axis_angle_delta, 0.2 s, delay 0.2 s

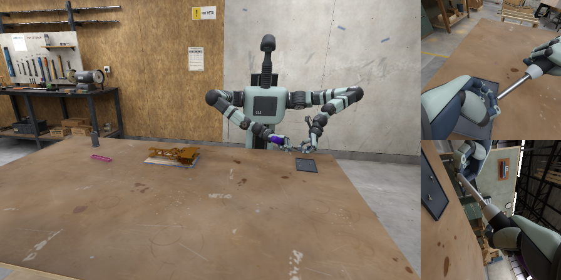R 559 82 101, 65 28 -70, 25 79 56, 0, tips 30 55 86, 16 30 59, 4 30 59, -8 26 56. L 452 168 70, 7 -77 -63, -84 -39 38, 0, tips 15 -33 90, 16 -43 92, 5 -38 53, -9 -36 47. Base. Camera 1588 -126 526, -93 -14 -34, -15 99 0

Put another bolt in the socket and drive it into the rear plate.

right position: -0.5 -0.5 -0.3; rotation: -0.55 0.71 -0.45 9.4; thumb: -0.1 0.5 -0.3; index: 0.2 0.8 -1.2; middle: 0.0 0.7 -1.4; ring: 0.0 0.8 -1.6
left position: 0.0 -0.1 0.1; rotation: -0.17 0.38 -0.91 0.1; gripper: 0.0; thumb: 0.3 -1.3 -0.8; index: 0.2 1.1 -0.9; middle: 0.0 0.0 0.1; ring: 0.0 0.0 0.0
base: 0.0 0.0 0.0
